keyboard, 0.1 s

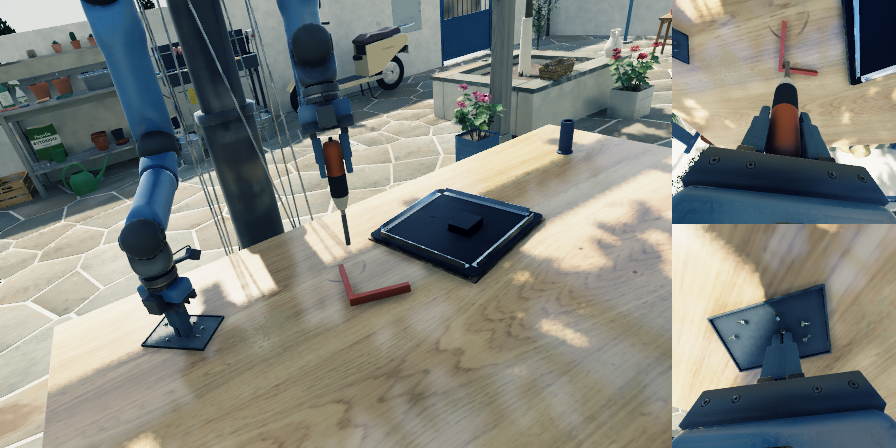R -414 562 650, -1 100 0, 95 1 -31, 2. L -49 297 740, 4 95 -30, 99 -1 11, 39. Base. Camera 1342, -8 49 87, 99 16 0

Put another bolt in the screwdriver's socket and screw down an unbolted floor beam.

R> a1 f1 z6 L> x10
